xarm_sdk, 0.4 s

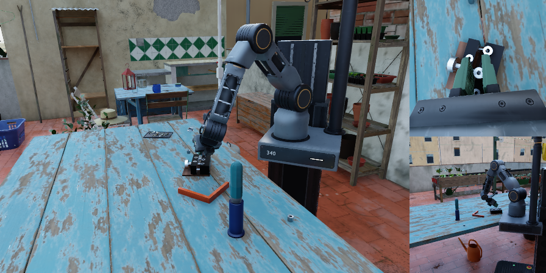R 291 -300 851, -54 -53 -65, -71 71 1, 16. Base. Camera 1260 194 1277, -85 -42 -32, -44 90 -3
arm.set_servo_cartesian([291.1, -300.1, 851.1, 179.2, -49.5, -134.2])
arm.set_gripper_position(144)
base.move(0.0, 0.0, 0.0)

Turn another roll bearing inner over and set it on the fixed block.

arm.set_servo_cartesian([289.8, -299.7, 843.0, 179.6, -50.1, -134.8])
arm.set_gripper_position(82)
base.move(0.2, 0.0, 0.0)
